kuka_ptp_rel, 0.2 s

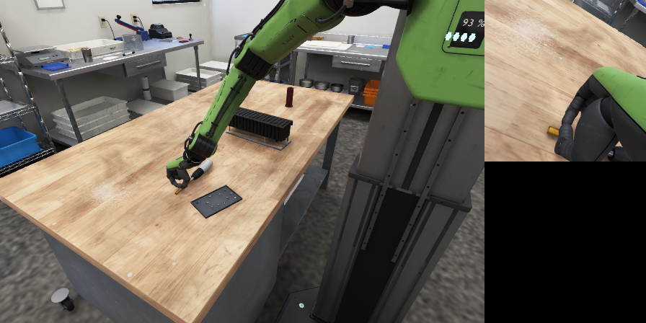R joints -44 49 65 -30 128, 72 -646 24, 10 -2 -100, -6 -100 2, 0, tips 18 39 106, 19 52 108, 6 44 64, -10 42 57. Torso joints 852. Base. Camera 580 -59 606, -71 -45 -54, -53 85 0

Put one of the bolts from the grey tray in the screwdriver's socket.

; hold
